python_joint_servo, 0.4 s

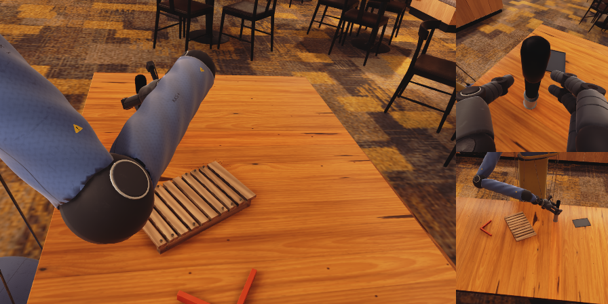R joints 35 42 -56 108 -59 3 125, 597 7 150, -10 79 -60, 99 13 1, 70, tips 0 -47 177, 15 45 178, -15 45 178. Torso joints 864. Base. Camera 274 -962 708, 46 67 -58, 86 -50 10
arm.servo_j([0.619, 0.732, -0.969, 1.882, -1.024, 0.044, 2.188])
arm.gripper.move(0.070)
arm.move_thumb(0.000, -0.047, 0.177)
arm.move_index(0.015, 0.045, 0.178)
arm.move_middle(-0.015, 0.045, 0.178)
torso.move(0.864)
base.move(0.000, 0.000, 0.000)

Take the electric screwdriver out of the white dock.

arm.servo_j([0.847, 0.604, -1.115, 1.927, -1.362, -0.257, 2.316])
torso.move(0.865)
